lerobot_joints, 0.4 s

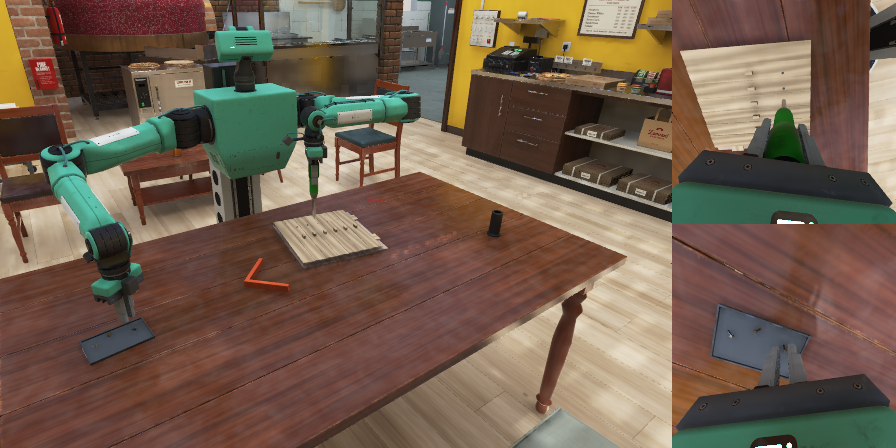R joints 83 72 -96 80 -90 77 -28, 578 -593 47, 0 0 -100, -59 81 0, 12. L joints 99 35 -89 134 99 -89 -15, 367 89 196, 0 -1 -100, -91 42 0, 37. Torso joints 555. Base. Camera 1598 -678 747, -73 51 -45, 57 82 1
{"right_j1.pos": 83.3, "right_j2.pos": 71.7, "right_j3.pos": -95.7, "right_j4.pos": 79.7, "right_j5.pos": -89.9, "right_j6.pos": 77.4, "right_j7.pos": -28.2, "right_grip.pos": 11, "left_j1.pos": 98.7, "left_j2.pos": 34.5, "left_j3.pos": -89.0, "left_j4.pos": 134.3, "left_j5.pos": 99.2, "left_j6.pos": -88.7, "left_j7.pos": -15.1, "left_grip.pos": 34, "t1.pos": 555.4, "forward.pos": 0.0, "left.pos": 0.0, "turn_left.pos": 0.0}

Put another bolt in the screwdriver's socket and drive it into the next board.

{"right_j1.pos": 83.2, "right_j2.pos": 71.7, "right_j3.pos": -95.7, "right_j4.pos": 79.8, "right_j5.pos": -89.9, "right_j6.pos": 77.3, "right_j7.pos": -28.2, "right_grip.pos": 11, "left_j1.pos": 98.3, "left_j2.pos": 35.4, "left_j3.pos": -89.6, "left_j4.pos": 135.1, "left_j5.pos": 98.5, "left_j6.pos": -88.9, "left_j7.pos": -15.3, "left_grip.pos": 0, "t1.pos": 555.6, "forward.pos": 0.1, "left.pos": -0.2, "turn_left.pos": 0.0}
